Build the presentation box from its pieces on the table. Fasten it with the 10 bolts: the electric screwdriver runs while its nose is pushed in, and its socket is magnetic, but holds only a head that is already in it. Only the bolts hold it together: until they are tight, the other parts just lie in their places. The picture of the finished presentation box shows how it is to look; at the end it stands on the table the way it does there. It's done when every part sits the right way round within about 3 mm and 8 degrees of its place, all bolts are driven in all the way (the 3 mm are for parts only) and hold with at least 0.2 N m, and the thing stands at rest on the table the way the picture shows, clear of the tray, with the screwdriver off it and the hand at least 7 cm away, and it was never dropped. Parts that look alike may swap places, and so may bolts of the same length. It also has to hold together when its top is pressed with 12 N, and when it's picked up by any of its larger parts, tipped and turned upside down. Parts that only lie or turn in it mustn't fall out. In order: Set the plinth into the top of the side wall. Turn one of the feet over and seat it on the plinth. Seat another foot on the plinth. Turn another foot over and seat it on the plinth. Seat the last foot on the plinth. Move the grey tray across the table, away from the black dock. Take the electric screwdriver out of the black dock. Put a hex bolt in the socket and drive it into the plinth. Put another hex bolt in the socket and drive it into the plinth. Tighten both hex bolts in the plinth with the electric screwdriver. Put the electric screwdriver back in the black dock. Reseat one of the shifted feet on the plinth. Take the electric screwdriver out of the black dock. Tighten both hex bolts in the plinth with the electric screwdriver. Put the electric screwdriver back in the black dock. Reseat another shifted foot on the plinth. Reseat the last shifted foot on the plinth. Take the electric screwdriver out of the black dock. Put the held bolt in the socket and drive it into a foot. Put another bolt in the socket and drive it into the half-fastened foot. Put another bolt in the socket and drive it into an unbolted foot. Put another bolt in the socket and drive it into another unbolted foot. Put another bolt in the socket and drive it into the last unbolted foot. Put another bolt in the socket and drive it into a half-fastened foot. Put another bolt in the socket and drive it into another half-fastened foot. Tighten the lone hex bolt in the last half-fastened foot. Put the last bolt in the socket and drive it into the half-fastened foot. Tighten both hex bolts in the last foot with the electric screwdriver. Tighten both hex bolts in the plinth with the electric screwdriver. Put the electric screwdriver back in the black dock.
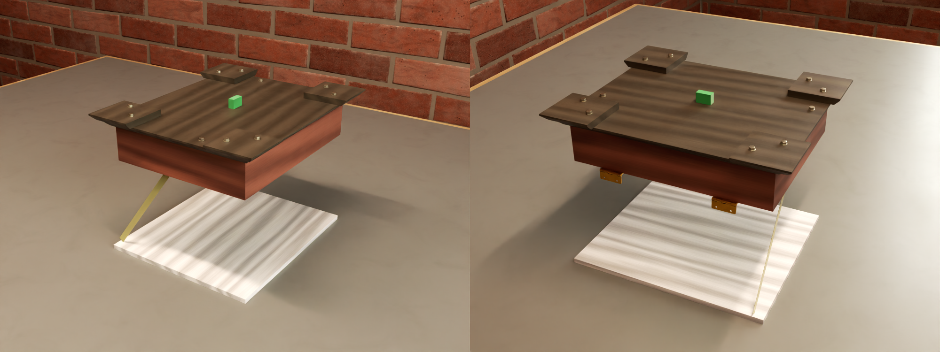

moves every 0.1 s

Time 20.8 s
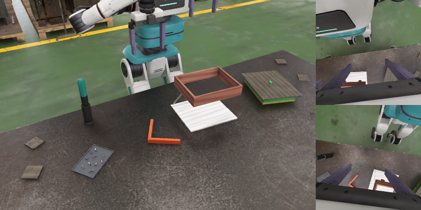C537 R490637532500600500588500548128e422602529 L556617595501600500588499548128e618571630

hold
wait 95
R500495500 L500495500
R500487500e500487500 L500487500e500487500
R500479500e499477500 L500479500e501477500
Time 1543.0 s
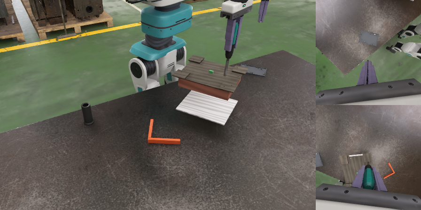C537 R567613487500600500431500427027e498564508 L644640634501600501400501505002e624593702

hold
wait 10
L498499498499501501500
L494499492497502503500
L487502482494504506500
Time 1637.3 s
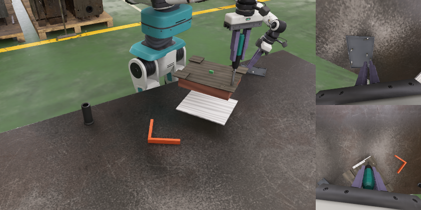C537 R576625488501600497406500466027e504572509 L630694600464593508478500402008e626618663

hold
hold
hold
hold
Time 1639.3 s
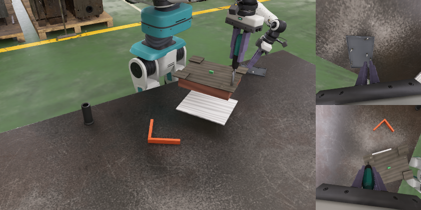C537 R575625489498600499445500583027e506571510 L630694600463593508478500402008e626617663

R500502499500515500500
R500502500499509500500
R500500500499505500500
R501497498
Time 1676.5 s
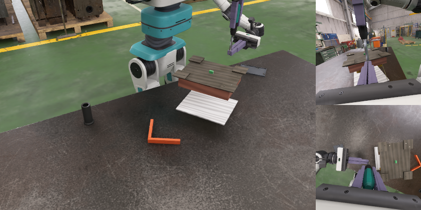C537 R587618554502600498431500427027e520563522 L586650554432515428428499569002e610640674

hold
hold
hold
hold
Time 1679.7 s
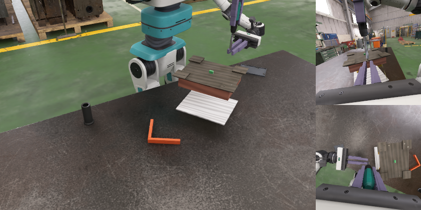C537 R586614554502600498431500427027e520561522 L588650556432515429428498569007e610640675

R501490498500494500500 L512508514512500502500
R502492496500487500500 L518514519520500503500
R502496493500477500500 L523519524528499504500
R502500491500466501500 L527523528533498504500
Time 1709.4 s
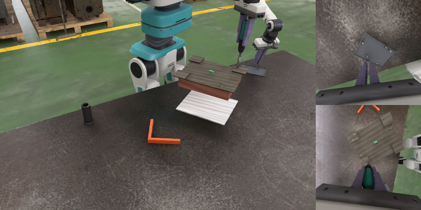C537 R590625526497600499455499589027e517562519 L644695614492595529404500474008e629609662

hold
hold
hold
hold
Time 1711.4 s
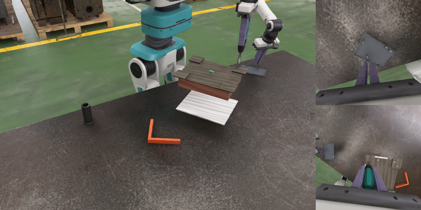C537 R590625526502600498459499409027e515567517 L644695614492595529404500474008e629609663

R500502501500449500500
R500502501500449500500
R500502500501448500500
R500503500501448500500
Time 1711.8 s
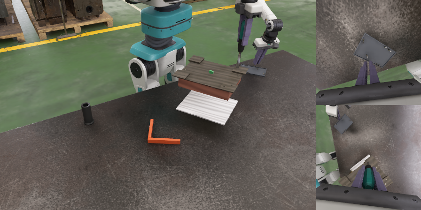C537 R590625526503600500535500406027e515569516 L644695613492595529404500474008e629609663

R500503500500452500500
R500502500500471500500
R500502500500490500500
hold
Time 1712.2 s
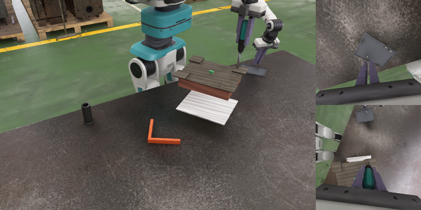C537 R590625526502600502572500431027e515570516 L644695614492595529404500474008e629609663

hold
hold
hold
R500500500
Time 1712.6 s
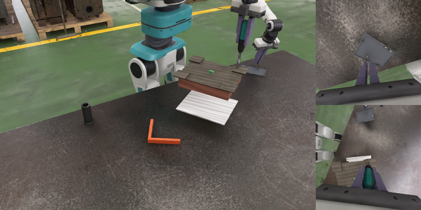C537 R590625526502600502572500431027e515570516 L644695613492595529404500474008e629609663

R500499500
R500499500
hold
hold
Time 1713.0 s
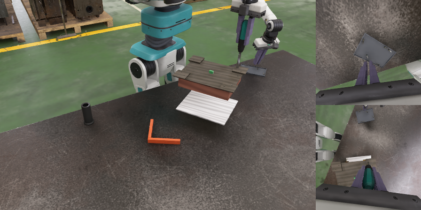C537 R590625526502600502572500431027e515570516 L644695613492595530404500474008e629609663

hold
hold
hold
hold
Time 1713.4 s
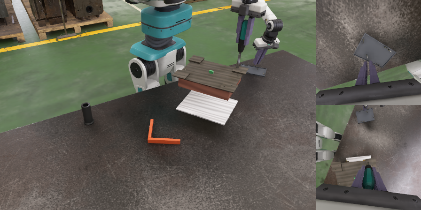C537 R590625526502600502572500431027e515570516 L644695613492595530404500474008e629609663

hold
hold
hold
hold
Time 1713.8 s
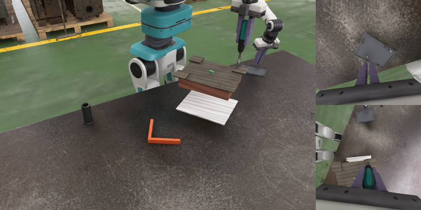C537 R590625526502600502572500431027e515570516 L644695613492595530404500474008e629609663

hold
hold
hold
hold
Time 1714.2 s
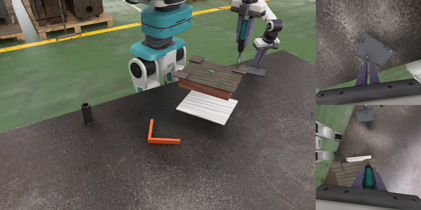C537 R590625526502600502572500431027e515570516 L644695613492595530404500474008e629609663

hold
hold
hold
hold
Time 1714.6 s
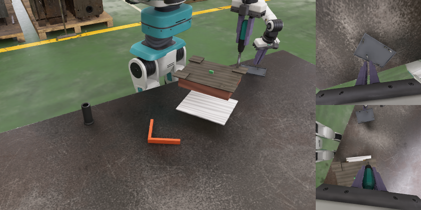C537 R590625526502600502572500431027e515570516 L644695613492595530404500474008e629609663

hold
hold
hold
hold
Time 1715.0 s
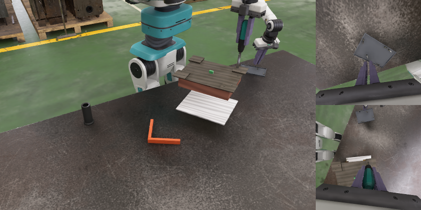C537 R590625526502600502572500431027e515570516 L644695613492595530404500474008e629609663

hold
hold
hold
hold
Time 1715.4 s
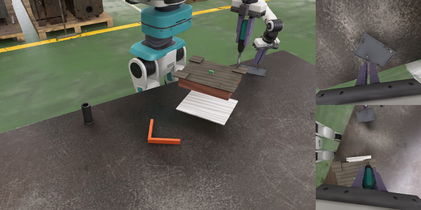C537 R590625526502600502572500431027e515570516 L644695613492595530404500474008e629609663

hold
hold
hold
hold
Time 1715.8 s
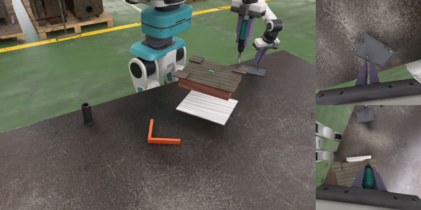C537 R590625526502600502572500431027e515570516 L644695613492595530404500474008e629609663

hold
hold
hold
hold
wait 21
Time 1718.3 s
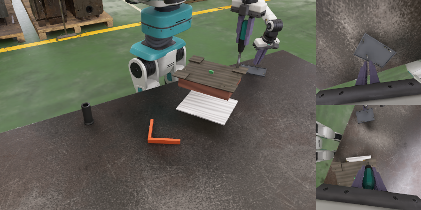C537 R590625526502600502572500431027e515570516 L644695613492595530404500474008e629609663

hold
hold
hold
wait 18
L500501500502500501500
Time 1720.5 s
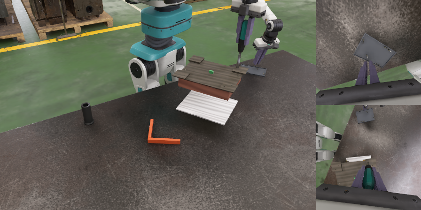C537 R590625526502600502572500431027e515570516 L644695614492595530404500474008e629609663

L501502499504501501500
L501503497507502501500
L501505496510503502500
L502506495511503503500
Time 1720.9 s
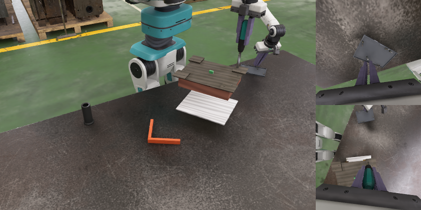C537 R590625526502600502572500431027e515570516 L644697612490590542403499477008e627611653

L502506496510503502500
L502506498506502501500
L501506500
L500505501501500500500
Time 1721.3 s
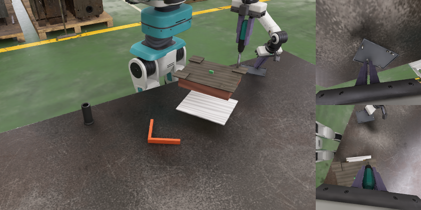C537 R590625526502600502572500431027e515570516 L645699611489587549402499479008e624613642

L500504500
L500503500
hold
hold
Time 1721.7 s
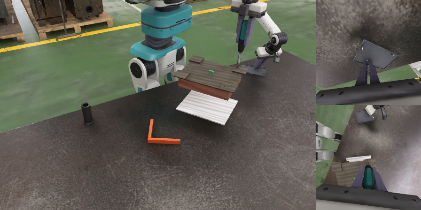C537 R590625526502600502572500431027e515570516 L645700611489586549402499479008e623614641

hold
hold
L500500500500500500503
L500500500500500500503
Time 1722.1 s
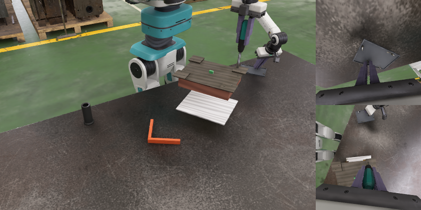C537 R590625526502600502572500431027e515570516 L645700611489586549402499479008e623614641

L500500500500500500503
L500500500500500500503
L500500500500500500496
hold
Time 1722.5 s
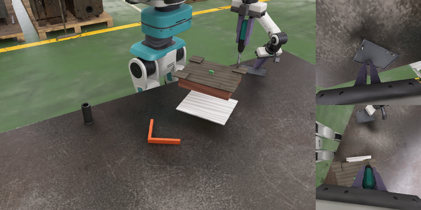C537 R590625526502600502572500431027e515570516 L645700611489586549402499479011e623614641

hold
hold
hold
hold
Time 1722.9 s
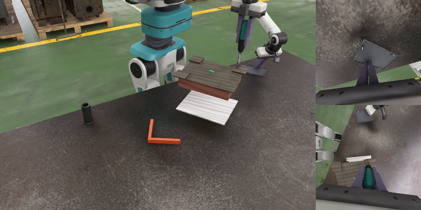C537 R590625526502600502572500431027e515570516 L645700611489586549402499479004e623614641

hold
hold
hold
hold
hold
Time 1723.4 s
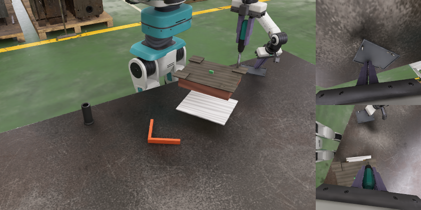C537 R590625526502600502572500431027e515570516 L645700611489586549402499479004e623614641

L499501500498499499500
L499501499496496498500
L498501497493491497500
L497501494490487496500
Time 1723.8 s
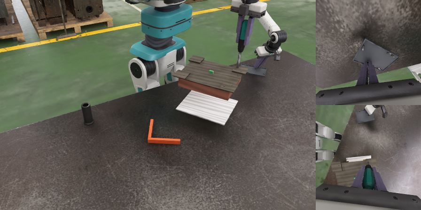C537 R590625526502600502572500431027e515570516 L645700611488589543404501472004e625613646

L497501494486486495500
L497502494484487495500
L498502496482491494500
L499503498481496492495
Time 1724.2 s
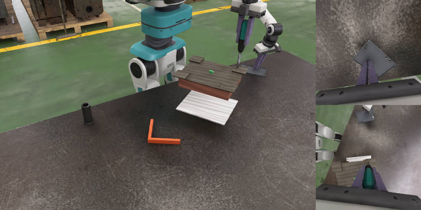C537 R590625526502600502572500431027e515570516 L643701608491598519411500455004e628612664

L500503500484499492500
L500502500489500495500
L500502500494500498500
L500501500498500499500
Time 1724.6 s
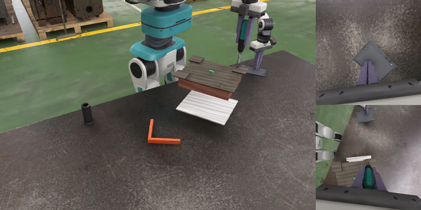C537 R590625526502600502572500431027e515570516 L643702608500600500411500454002e628611677

hold
hold
hold
hold
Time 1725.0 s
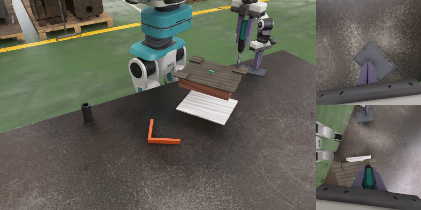C537 R590625526502600502572500431027e515570516 L643702608500600500411500454002e628611678

L500500501
L500498500
L500492500
L500486500
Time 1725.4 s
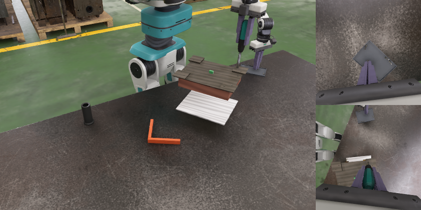C537 R590625526502600502572500431027e515570516 L643700608500600500411500454002e628610678

L497484498498502502500
L492483493496505504500
L484482484491510507500
L475481476487515511500
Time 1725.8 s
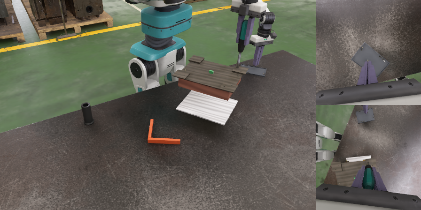C537 R590625526502600502572500431027e515570516 L640693605494600493408492462002e628608681

L471479473483517512500
L470478472481517511500
L470478471480517510500
L470478470479517510500
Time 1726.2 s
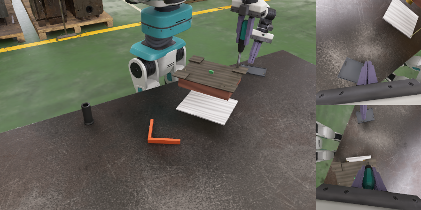C537 R590625526502600502572500431027e515570516 L626683592473592471405470493002e627608684

L471476470478516509500
L470476470477516508500
L469475470476515506500
L469475471475513506500e495511499
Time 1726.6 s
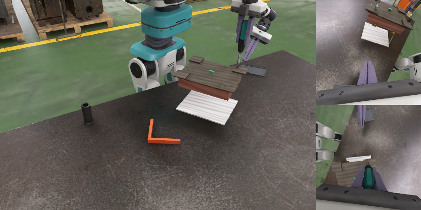C537 R590625526502600502572500431027e515570516 L613673579453574451412462528002e626613684

L470475472474512505500
L472475472474511504500
L471475472474510503500
L472475472473509503500
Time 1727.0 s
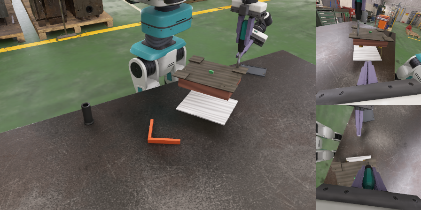C537 R590625526502600502572500431027e515570516 L600661566439547436421474556002e623620682

L472476473473507503500
L472477475473505502500
L477481480478503501500
L485487487485502501500
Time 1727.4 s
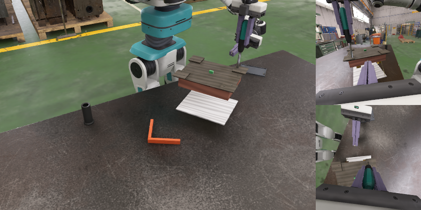C537 R590625526502600502572500431027e515570516 L588652556432519429427495568002e616632676

L492493493492501500500
hold
hold
hold
